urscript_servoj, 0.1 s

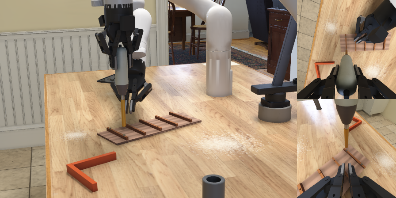R joints -17 56 -51 127 -3 -16 65, 460 -23 79, 26 67 -70, 93 -36 0, 8. L joints 21 32 -18 79 10 71 30, 492 61 232, 0 0 -100, -94 -34 0, 36. Camera 678 1230 450, -21 -94 -27, -97 22 -3
servoj([-0.3033, 0.9732, -0.8894, 2.2142, -0.0595, -0.2823, 1.1336]) # right
rq_move(230) # right
servoj([0.3708, 0.5564, -0.3072, 1.3782, 0.1689, 1.2354, 0.5300]) # left
rq_move(149) # left

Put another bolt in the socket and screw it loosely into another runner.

servoj([-0.3866, 0.8719, -0.8772, 2.2765, -0.0729, -0.2218, 1.1077]) # right
rq_move(228) # right
servoj([0.3711, 0.5551, -0.3072, 1.3761, 0.1692, 1.2374, 0.5300]) # left
rq_move(178) # left
